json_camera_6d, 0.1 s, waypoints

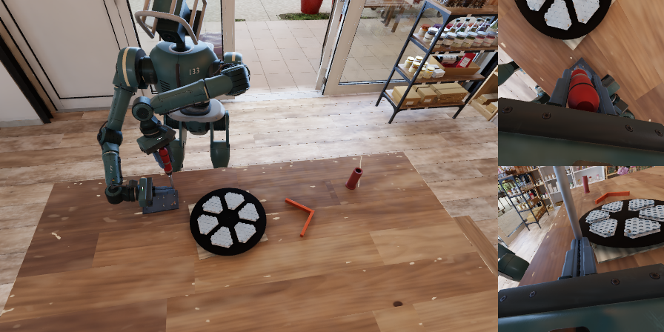R -313 98 1074, 96 -5 27, 21 74 -64, 2. L -293 -15 944, 15 77 62, -68 54 -51, 30. Base. Camera 983, 4 -66 -75
{"right": {"position": [-0.313, 0.098, 1.074], "rotation": [0.169, -0.669, -0.723, 0.214, 0.741, -0.636], "gripper": 0.002}, "left": {"position": [-0.293, -0.015, 0.944], "rotation": [0.721, 0.342, -0.602, -0.676, 0.536, -0.505], "gripper": 0.030}, "base": [0.000, 0.000, 0.000]}

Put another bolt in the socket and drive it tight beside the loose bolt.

{"right": {"position": [-0.313, 0.098, 1.073], "rotation": [0.169, -0.668, -0.725, 0.213, 0.743, -0.635], "gripper": 0.000}, "left": {"position": [-0.293, -0.015, 0.944], "rotation": [0.711, 0.350, -0.610, -0.687, 0.528, -0.498], "gripper": 0.000}, "base": [0.000, 0.000, 0.000]}
